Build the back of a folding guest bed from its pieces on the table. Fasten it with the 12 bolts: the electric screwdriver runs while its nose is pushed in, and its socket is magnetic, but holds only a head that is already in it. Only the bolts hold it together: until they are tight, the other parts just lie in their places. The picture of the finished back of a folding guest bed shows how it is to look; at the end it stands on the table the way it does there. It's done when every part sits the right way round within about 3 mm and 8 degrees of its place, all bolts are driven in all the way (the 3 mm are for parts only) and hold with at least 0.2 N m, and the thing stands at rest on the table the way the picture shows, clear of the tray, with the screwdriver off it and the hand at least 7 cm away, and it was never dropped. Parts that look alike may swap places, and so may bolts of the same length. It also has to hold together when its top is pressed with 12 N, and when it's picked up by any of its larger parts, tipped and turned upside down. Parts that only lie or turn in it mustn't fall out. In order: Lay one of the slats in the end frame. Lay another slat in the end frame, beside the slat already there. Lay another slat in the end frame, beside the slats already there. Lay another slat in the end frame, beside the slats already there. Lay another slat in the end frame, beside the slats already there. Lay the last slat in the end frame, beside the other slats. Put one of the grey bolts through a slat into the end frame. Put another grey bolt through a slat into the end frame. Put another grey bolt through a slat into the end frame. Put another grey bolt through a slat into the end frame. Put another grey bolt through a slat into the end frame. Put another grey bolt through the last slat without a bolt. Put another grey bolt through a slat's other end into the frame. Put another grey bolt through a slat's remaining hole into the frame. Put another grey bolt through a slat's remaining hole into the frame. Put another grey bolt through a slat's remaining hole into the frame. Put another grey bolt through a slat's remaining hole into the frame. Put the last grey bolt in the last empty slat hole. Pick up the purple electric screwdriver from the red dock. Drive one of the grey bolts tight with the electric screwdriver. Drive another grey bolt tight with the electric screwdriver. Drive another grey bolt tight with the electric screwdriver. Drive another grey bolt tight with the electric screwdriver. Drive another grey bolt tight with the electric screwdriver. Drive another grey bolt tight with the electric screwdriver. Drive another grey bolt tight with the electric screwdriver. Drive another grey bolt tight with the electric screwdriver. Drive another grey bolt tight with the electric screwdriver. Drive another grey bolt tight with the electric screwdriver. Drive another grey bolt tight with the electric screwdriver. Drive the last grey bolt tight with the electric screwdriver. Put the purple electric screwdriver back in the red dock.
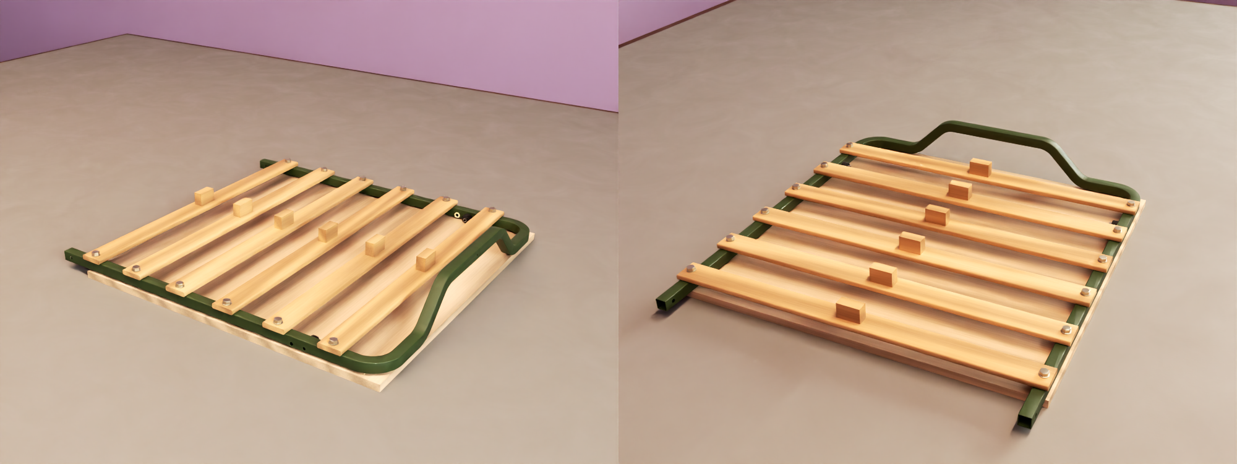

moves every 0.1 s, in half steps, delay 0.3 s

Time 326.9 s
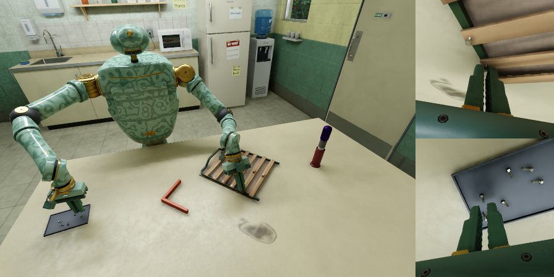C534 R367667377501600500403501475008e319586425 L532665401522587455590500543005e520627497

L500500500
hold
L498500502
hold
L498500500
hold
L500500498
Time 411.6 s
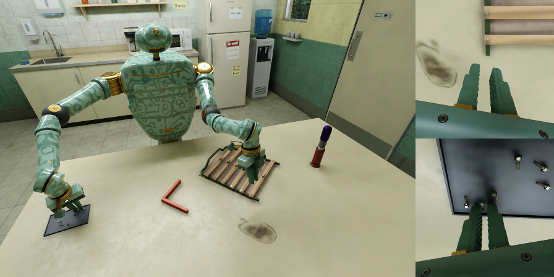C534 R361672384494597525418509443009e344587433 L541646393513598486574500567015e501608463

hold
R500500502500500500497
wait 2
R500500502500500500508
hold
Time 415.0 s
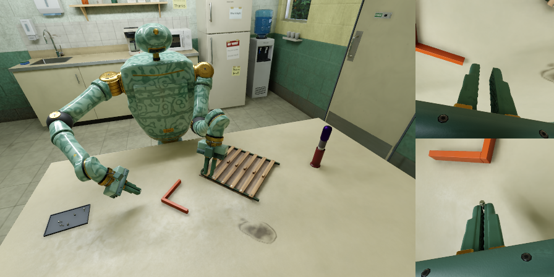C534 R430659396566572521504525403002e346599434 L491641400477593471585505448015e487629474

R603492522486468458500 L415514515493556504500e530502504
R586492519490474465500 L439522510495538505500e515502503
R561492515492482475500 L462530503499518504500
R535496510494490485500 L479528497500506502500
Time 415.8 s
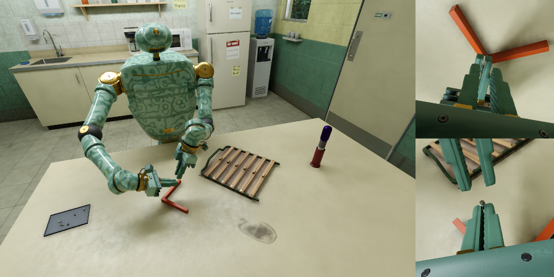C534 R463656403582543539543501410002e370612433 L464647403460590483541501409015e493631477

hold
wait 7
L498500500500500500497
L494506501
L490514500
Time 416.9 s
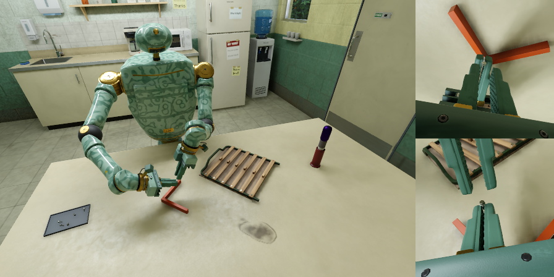C534 R463656403582543539543501410002e370612433 L464648403460590483541501409015e493632477

L490518500
L492516500
L494508499
hold
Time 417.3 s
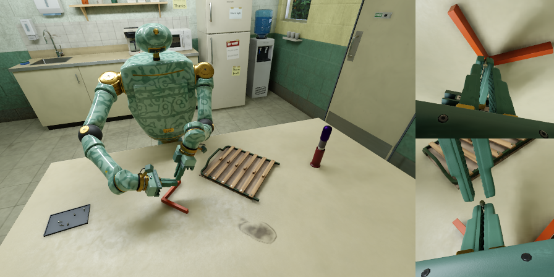C534 R463656403582543539543501410002e370612433 L463651403460590483541501409012e492632477

hold
L500498502498500500497
hold
L500500502500500500497
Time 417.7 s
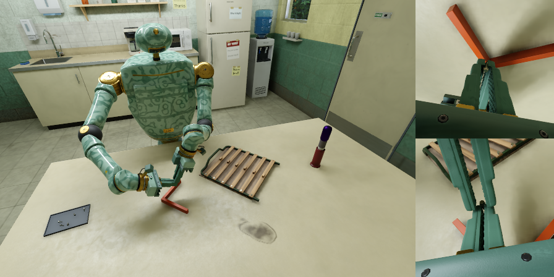C534 R463656403582543539543501410002e370612433 L462652403460590483541501409012e492633478

hold
hold
hold
hold
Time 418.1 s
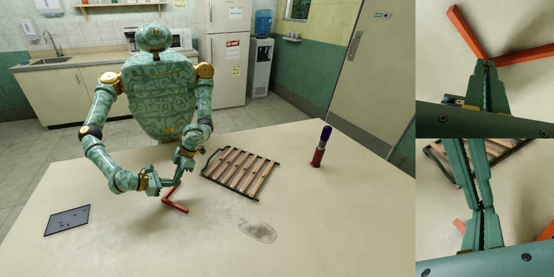C534 R463656403582543539543501410002e370612433 L462652403460590482541500409005e492633478

L498498500500500500505
hold
hold
hold
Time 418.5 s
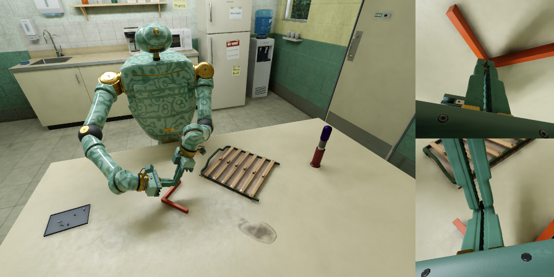C534 R463656403582543539543501410001e370612433 L462652403460590482541500409005e492633478

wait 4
R502498502500500500514
R500498500500500500508
hold
L500500502
R500500502
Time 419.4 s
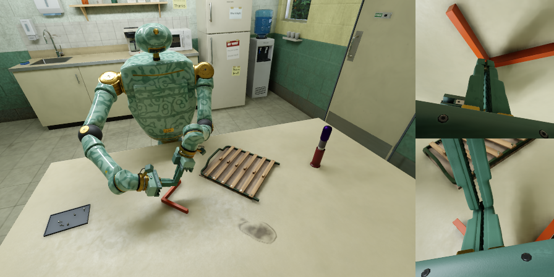C534 R463656403582543539543501410015e370612433 L462652403460590482541500409005e492633478

hold
hold
R491498496
R479498490
R460500485501504504500
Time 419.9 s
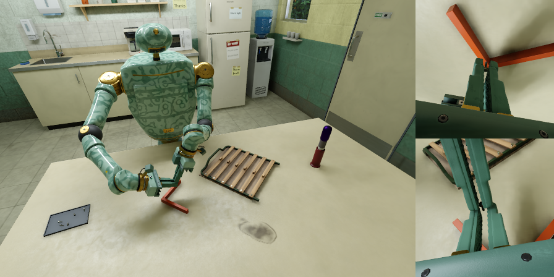C534 R463656403582543539543501410009e370612433 L462652403460590482541501409005e492633478

R440504481502508508500 L500498502
R423506479504518518500 L507498511500506500500
R410506475506526527500 L516500523500514500500
R402500475506532534500 L532502542500522500500
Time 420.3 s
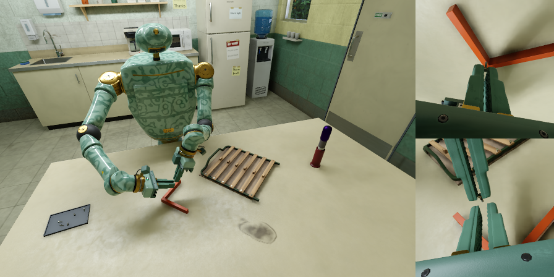C534 R456656400582544537541502409009e364611433 L462652403460590482541501409005e492633478

R401498478507536537500 L546500557500532500500e567514522
R397500478509536539500 L554500568500538500500e606504525
R394502475508536537500 L562504572502540500500e624492529
R392500477508536537500 L562504574502540502500e621482534
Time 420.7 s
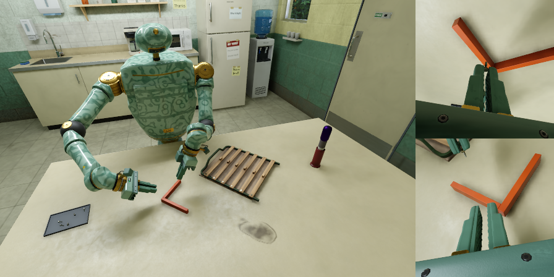C534 R436657395577560522519513403009e345603436 L467652410458590487529500404005e500636482

R391498482509536539500 L560502575502540502500
R389498480509534539500 L559502577502542502500e585480540
R388500476509534539500 L559502577502542500500
R390500476507536539500e481460508 L560502575502540500500e580470543
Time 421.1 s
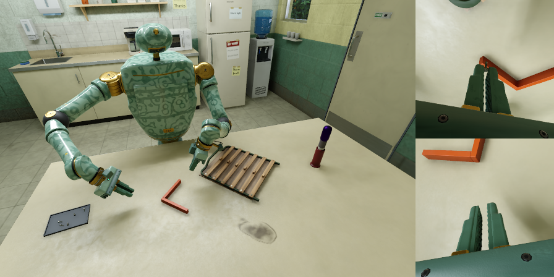C534 R412658390561579507486520403009e332593440 L481653425457590499500499400005e524634489

R392500477507536539500 L561502576502540500500
R388500478509536539500 L563500578502540500500e571462549
R385504481509536539500 L563500578502540502500e569456550
R396506483507534537500 L562500576502540502500e563452549
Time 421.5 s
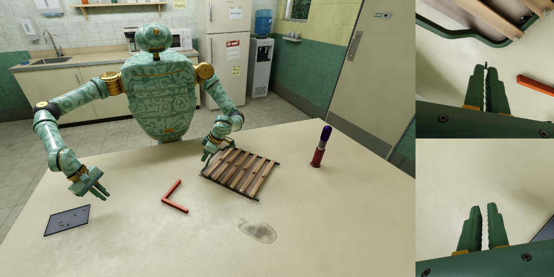C534 R388658385536593499455517412009e327585442 L494653441459590513470500405005e541629500

R412510485507528531500 L562500574502540500500
R444522488505518521500 L563500570502540500500e546456549
R474534494503510514500 L565502569502542500500e544450547
R489534496 L565502569502540500500
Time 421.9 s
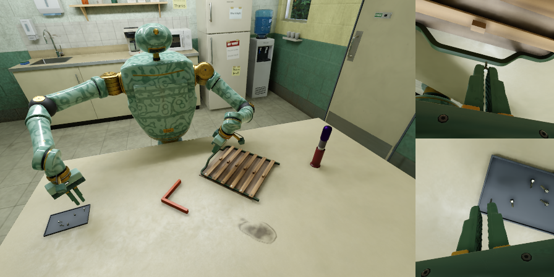C534 R364659381510600499430506428009e327581442 L507654458465590525442500418005e554620511

R497524497 L561504570500540500500
R500514500 L554512564500536500500
R500504500 L545520551502528500500
L530526534502518500500
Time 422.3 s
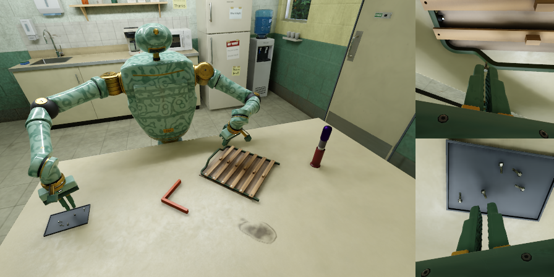C534 R358666379502600501425502434009e330584440 L521654473474590535420500440005e562611523

L515528519500508500500
L504522507
L498512502
hold
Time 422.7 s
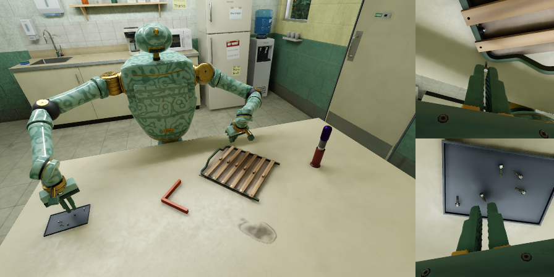C534 R358667379501600501425501433009e330585440 L529659482480590540411500455005e563611530

hold
hold
hold
hold
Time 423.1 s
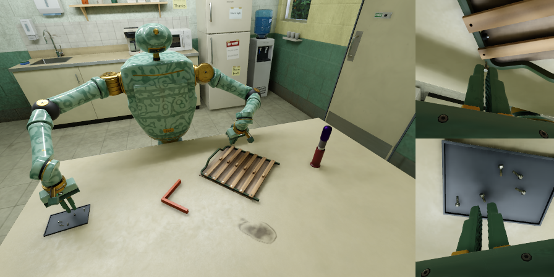C534 R358667379501600501425501433009e330585440 L530662483481590539411500455005e563612530

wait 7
L502502502
L506506501
L509510502
L507508503
hold
L500500500
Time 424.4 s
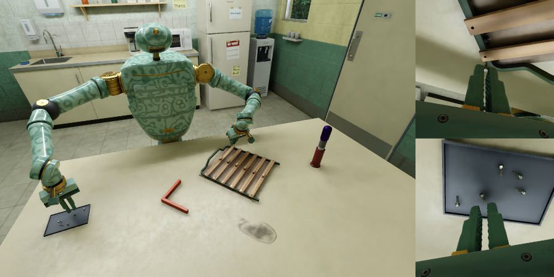C534 R358667379501600501425501433009e330585440 L531663483481590539411500455005e563613531

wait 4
L498500502
hold
hold
L500500500
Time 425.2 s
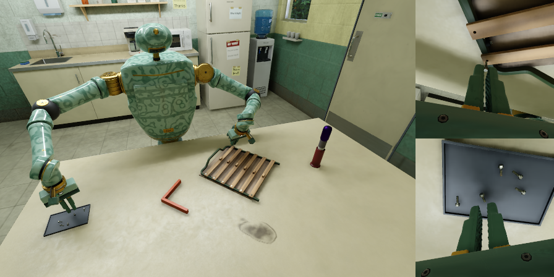C534 R358667379501600501425501433009e330585440 L531664483481590539411500455005e562613531

hold
L500502502
hold
L498500500
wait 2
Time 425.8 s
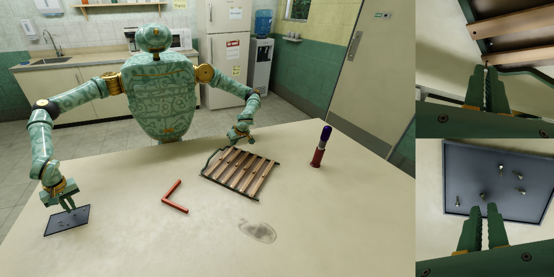C534 R358667379501600501425501433009e330585440 L531664483481590539411500455005e562613531

L500500500
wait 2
L500502502
hold
L498500500
hold
L500502500
L502500502
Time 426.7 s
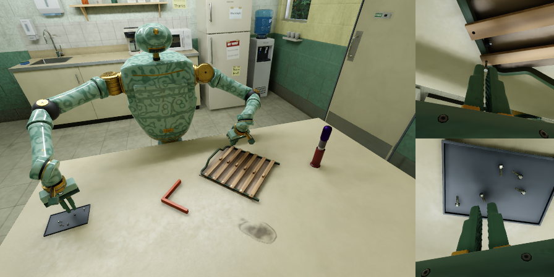C534 R358667379501600501425501433009e330585440 L531664483481590539411500455005e562613531

hold
hold
L500500502
L498500502
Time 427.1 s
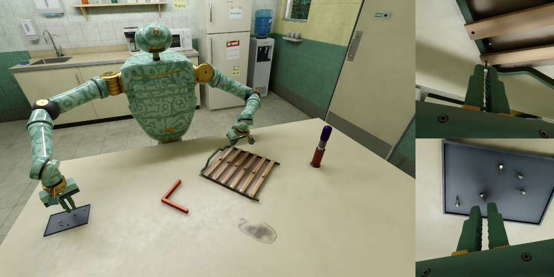C534 R358667379501600501425501433009e330585440 L531664483481590539411500455005e562613531

L498500502
L498500502
L498500502
hold
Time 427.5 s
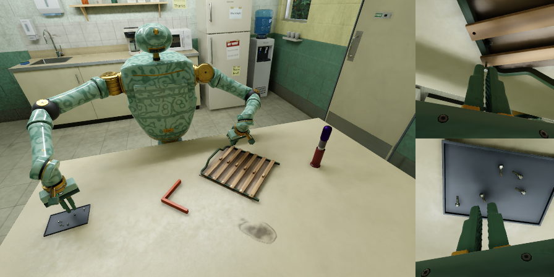C534 R358667379501600501425501433009e330585440 L531664483481590539411500455005e562613531

L500500500
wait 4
Le527432484
hold
hold
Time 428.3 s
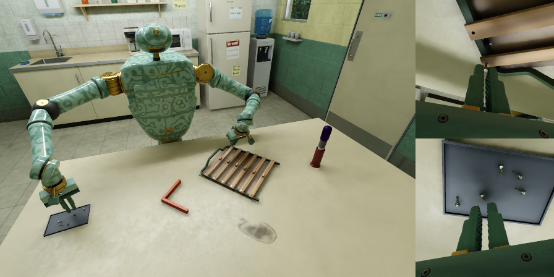C534 R358667379501600501425501433009e330585440 L531664483481590539411500455005e562613531

L500500502500500500500
L500502500
hold
L500498500
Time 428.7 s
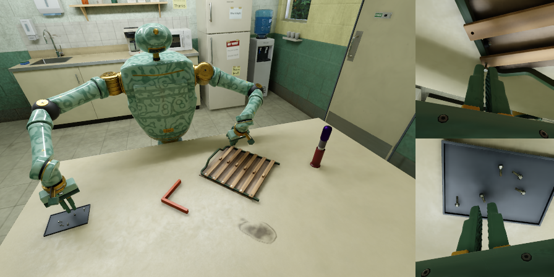C534 R358667379501600501425501433009e330585440 L531665483481590539410501456005e566605529

hold
L500500502
L500502500
hold
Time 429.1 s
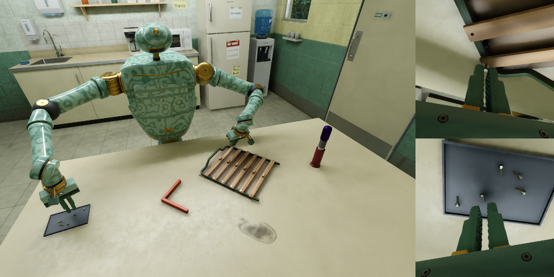C534 R358667379501600501425501433009e330585440 L531665483481590540410501456005e565605529

hold
hold
L498500502
hold
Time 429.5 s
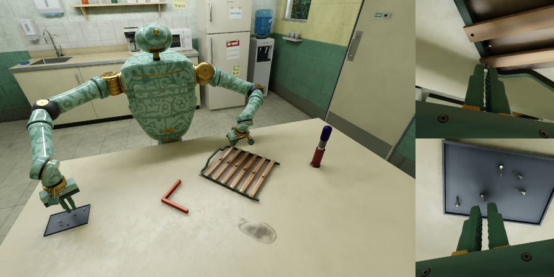C534 R358667379501600501425501433009e330585440 L531665483481590540410501456005e565605529

hold
L500500500
hold
L500500500
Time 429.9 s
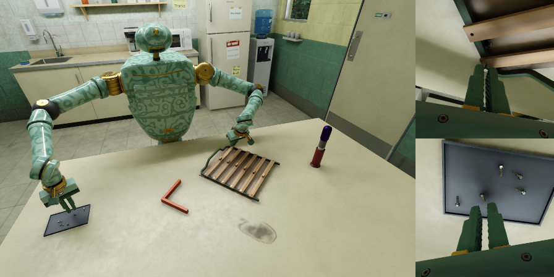C534 R358667379501600501425501433009e330585440 L531665483481590540410501456005e565605529

L500500500
L502500500
hold
L500500502
L499502504
L498500502
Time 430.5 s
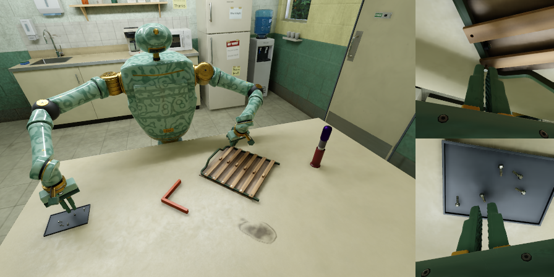C534 R358667379501600501425501433009e330585440 L531665483481590540410501456005e565605529

L497500503
hold
hold
hold
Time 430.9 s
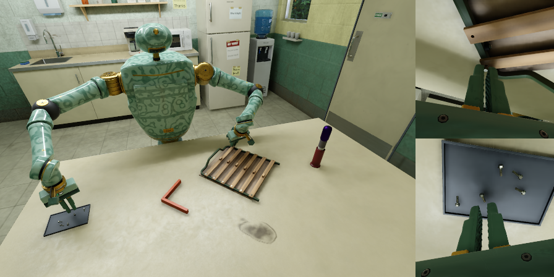C534 R358667379501600501425501433009e330585440 L531666483482590540410501456005e565605529

hold
hold
hold
hold
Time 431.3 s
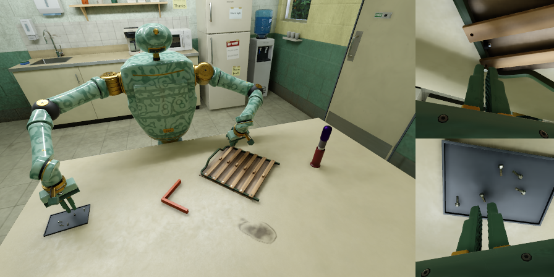C534 R358667379501600501425501433009e330585440 L530666483481590540410501456005e565605529

hold
Le505482495
hold
L500502500
hold
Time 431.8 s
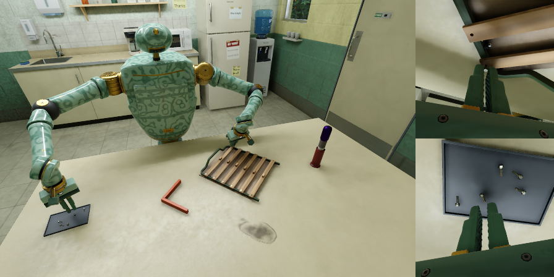C534 R358667379501600501425501433009e330585440 L530666483481590540410501456005e566604528

hold
L502500500
hold
L502500500
hold
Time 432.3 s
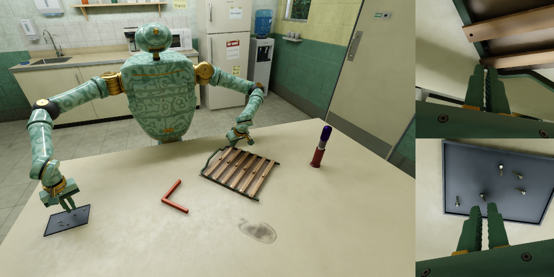C534 R358667379501600501425501433009e330585440 L530666483481590540410501456005e566603528

hold
hold
hold
hold
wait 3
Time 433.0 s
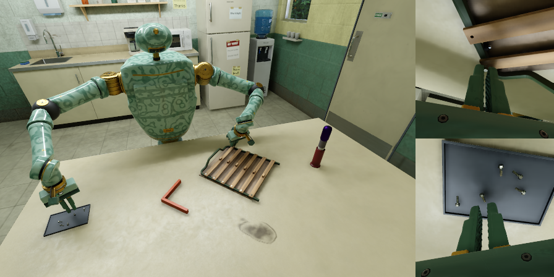C534 R358667379501600501425501433009e330585440 L531666483481590540410501456005e566603528

hold
L498502502
hold
L496500501
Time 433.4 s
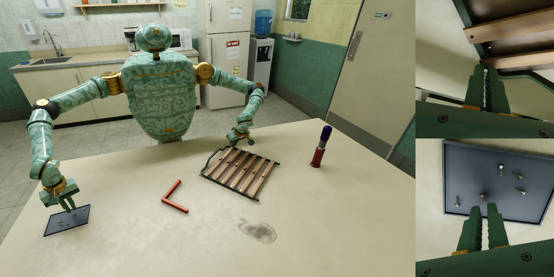C534 R358667379501600501425501433009e330585440 L531666483481590540410501456005e566603528

L496500499
hold
hold
hold
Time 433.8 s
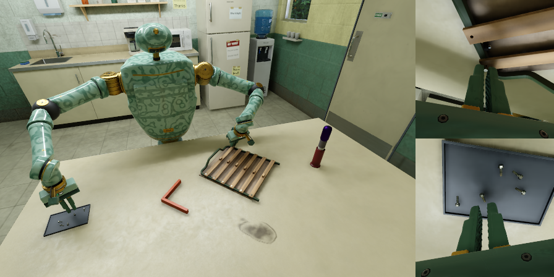C534 R358667379501600501425501433009e330585440 L531666483482590540410501456005e566603528

hold
hold
hold
hold
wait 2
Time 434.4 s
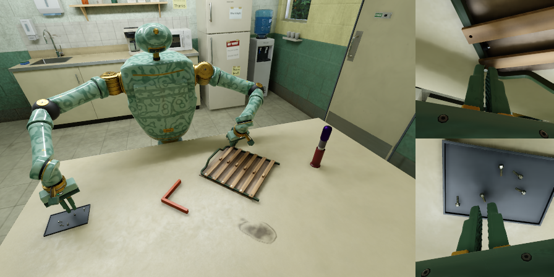C534 R358667379501600501425501433009e330585440 L530666483482590540410501456005e566603528

L500500502
hold
L501500504
L501502504
L500502502
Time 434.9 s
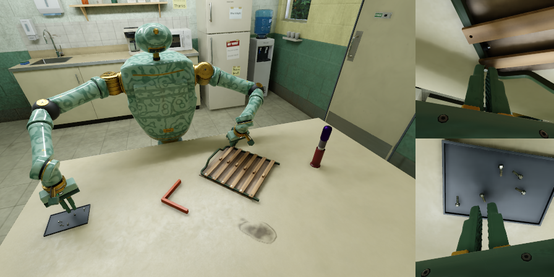C534 R358667379501600501425501433009e330585440 L531666483481590540410501456005e566603528

L500500502
hold
hold
hold
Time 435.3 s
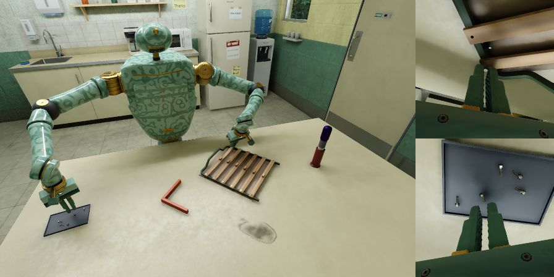C534 R358667379501600501425501433009e330585440 L531666483481590540410501456005e566603528

hold
hold
hold
hold
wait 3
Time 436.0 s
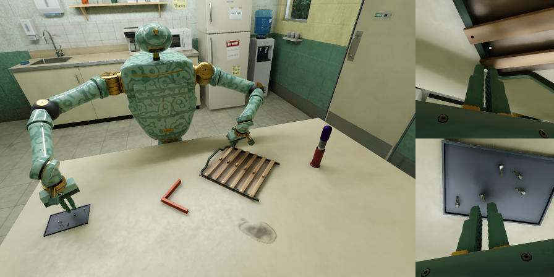C534 R358667379501600501425501433009e330585440 L531666483481590540410501456005e566603528

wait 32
L500500502500500500508
hold
L500500502500500500514
L500500502500500500510
hold
hold
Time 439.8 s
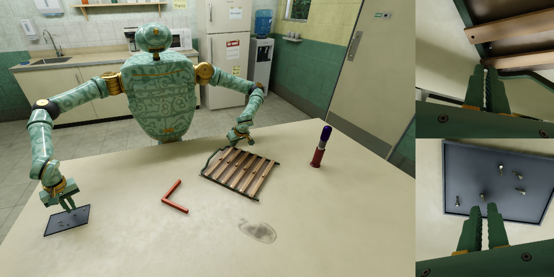C534 R358667379501600501425501433009e330585440 L531666483481590540410501456019e566603528

L500498500
R500506500500496500500 L500494500
R500516498500488500500 L500490500
R500520498500486500500 L500474500
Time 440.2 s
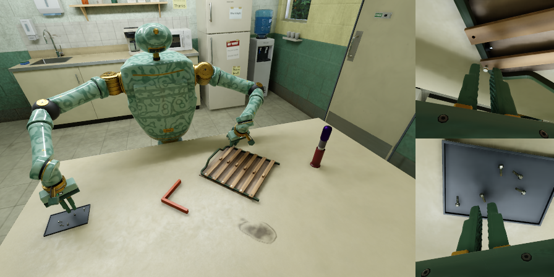C534 R358667379501600501425501433009e330585440 L531666483481590540410501456015e566603529

R500518500500488500500 L500456502
R498514500 L500452502
R498510500498498500500 L500460502
L500474502
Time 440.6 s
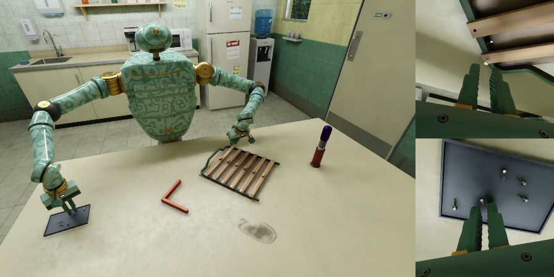C534 R358671379501600501432502427009e332587439 L531660483481590539410501456015e567600529

hold
R500500502
hold
hold
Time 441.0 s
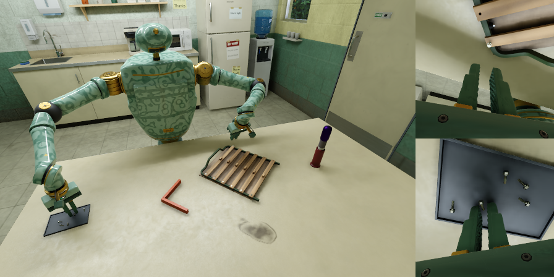C534 R358672379501600500432501426009e332587439 L531654483481590539410501456015e568597529

R498500502500500500497
hold
R500500500500500500497
R500500500
hold
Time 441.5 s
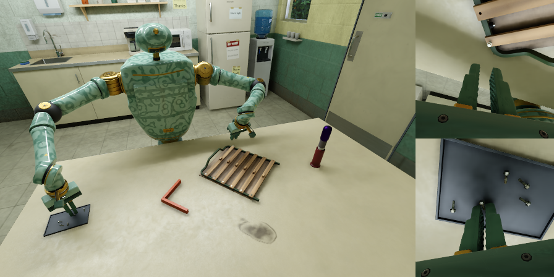C534 R358672379501600500432501426002e331587440 L531654483481590540410501456015e568597529

R500500500500500500508
hold
hold
hold
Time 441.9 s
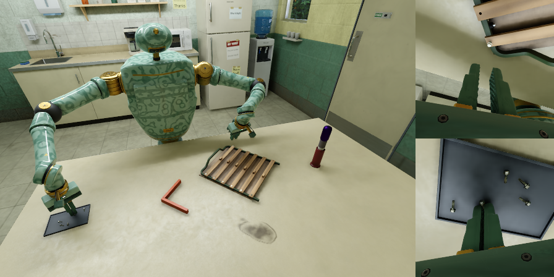C534 R358672379501600500432501426001e332587439 L531654483481590540410501456015e568598529

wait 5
R500498500 L500498500
R500490502 L500494500
R505478503500500498500 L495486495
R516468509499498494500 L482474486498494498500
R536462514495496487500 L467466471497488497500
